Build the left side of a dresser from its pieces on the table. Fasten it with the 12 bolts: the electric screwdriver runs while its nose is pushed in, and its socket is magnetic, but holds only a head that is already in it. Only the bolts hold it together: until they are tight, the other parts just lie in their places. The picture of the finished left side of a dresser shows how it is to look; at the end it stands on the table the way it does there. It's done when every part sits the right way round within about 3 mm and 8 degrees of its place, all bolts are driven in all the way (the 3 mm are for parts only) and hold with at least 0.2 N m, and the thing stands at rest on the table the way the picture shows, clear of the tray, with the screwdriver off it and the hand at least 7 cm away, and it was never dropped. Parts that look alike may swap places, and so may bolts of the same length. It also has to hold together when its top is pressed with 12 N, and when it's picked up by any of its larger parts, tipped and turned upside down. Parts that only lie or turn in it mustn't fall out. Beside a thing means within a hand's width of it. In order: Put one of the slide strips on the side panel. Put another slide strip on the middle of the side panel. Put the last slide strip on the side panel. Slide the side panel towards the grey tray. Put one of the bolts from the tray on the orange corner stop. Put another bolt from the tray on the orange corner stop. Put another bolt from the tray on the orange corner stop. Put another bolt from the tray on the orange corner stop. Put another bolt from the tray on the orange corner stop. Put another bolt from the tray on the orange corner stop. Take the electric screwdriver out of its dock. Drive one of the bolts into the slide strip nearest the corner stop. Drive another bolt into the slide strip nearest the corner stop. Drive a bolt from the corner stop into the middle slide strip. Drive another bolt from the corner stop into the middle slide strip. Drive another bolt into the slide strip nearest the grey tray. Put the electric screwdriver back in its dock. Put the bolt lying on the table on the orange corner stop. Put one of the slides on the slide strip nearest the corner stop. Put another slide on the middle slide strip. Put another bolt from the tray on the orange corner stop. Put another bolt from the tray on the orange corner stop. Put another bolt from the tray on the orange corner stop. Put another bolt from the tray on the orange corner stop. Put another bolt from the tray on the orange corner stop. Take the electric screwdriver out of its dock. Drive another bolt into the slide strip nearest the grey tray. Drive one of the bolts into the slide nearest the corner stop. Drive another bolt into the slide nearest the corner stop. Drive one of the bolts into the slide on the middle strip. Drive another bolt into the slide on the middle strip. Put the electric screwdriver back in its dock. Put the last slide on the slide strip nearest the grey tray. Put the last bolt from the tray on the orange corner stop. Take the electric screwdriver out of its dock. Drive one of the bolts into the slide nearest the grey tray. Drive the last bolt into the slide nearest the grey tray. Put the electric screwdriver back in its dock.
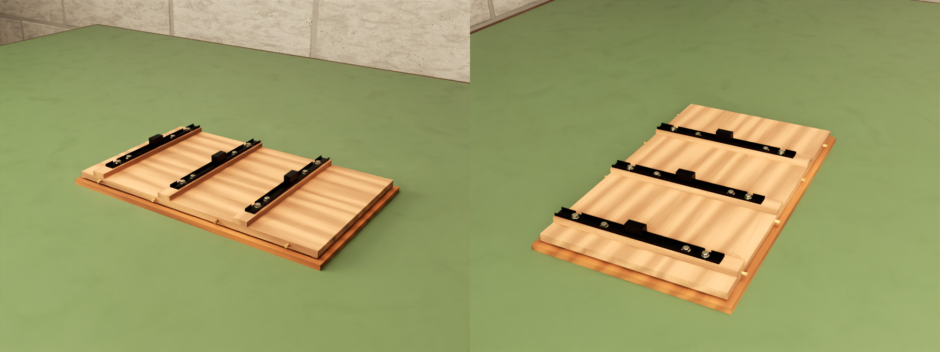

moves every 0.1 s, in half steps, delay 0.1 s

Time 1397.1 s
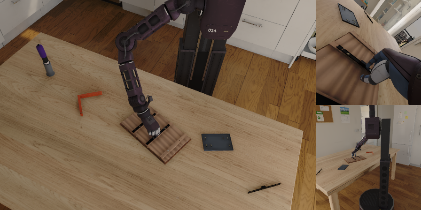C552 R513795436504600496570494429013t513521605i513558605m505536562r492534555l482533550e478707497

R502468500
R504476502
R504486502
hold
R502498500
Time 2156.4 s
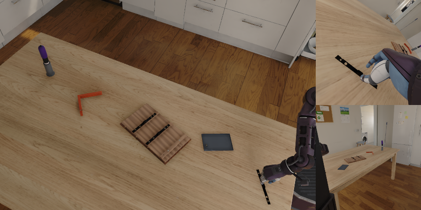C552 R640794373501600501401501489013t513521605i513557605m505536563r492534556l482533550e680718434

R500516498
R500526498
R500530500
R500526500
R500518500498502502500
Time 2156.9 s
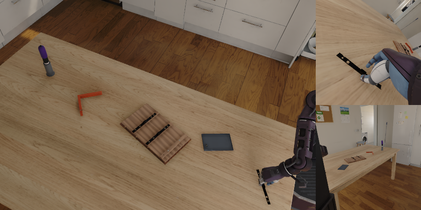C552 R640799373501600501401501489013t513521605i513557605m505536563r492534556l482533550e682722433

R502512500
R502504502
R502500502500500500500
hold
R502498500
hold
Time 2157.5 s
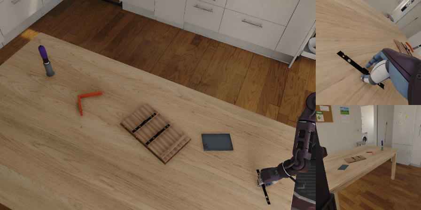C552 R640801373500600501400500490013t513521605i513557605m505536563r492534556l482533550e683724432

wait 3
Rt500506500i500496500
hold
Ri500496500
Rt500505500i500496500
Rt500505500i500496500
Ri500495500
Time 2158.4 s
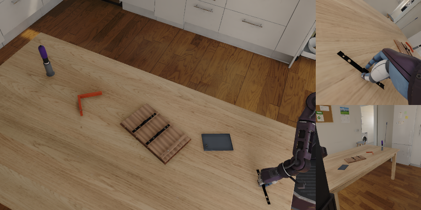C552 R640801373500600501400500490005t513527605i513553605m505536563r492534556l482533550e683724432

Rt500505500i501495500
Rt500505500i501495500
Rt500501500i500498500
Rt500504498i500497498m500500499r500500499
R502500500i500497498m500500498r500500498l500501498
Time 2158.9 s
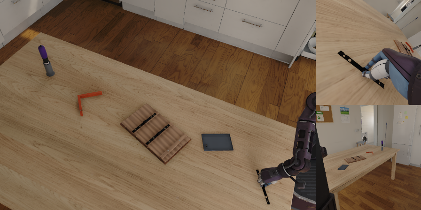C552 R640801373500600501400500490000t513531605i513549606m505536563r492534556l482533550e683724432

Rt500507498i501494499m500500497
Rr500500498
Rm500500498r500500498
Rl500500499
Rt501505499i501494498
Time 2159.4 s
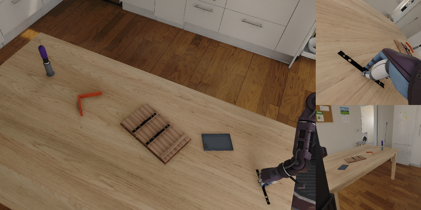C552 R640801373500600501400500490000t512532605i513549606m505537560r492534553l482534548e683724432

hold
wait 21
Rt501506498
hold
hold
hold
